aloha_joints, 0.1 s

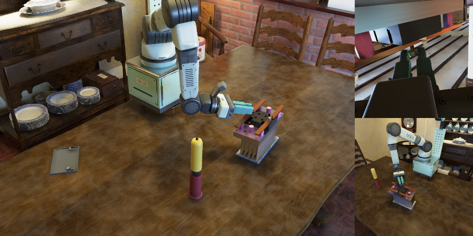R joints 32 56 7 126 103 73 -4, 453 -15 181, 63 75 -21, -77 64 0, 13. Camera 1024 -1010 877, -57 61 -55, 73 68 0
[0.562, 0.985, 0.117, 2.207, 1.792, 1.273, -0.071, 0.14]

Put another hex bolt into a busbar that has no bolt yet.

[0.562, 0.994, 0.116, 2.203, 1.793, 1.273, -0.075, 0.00]
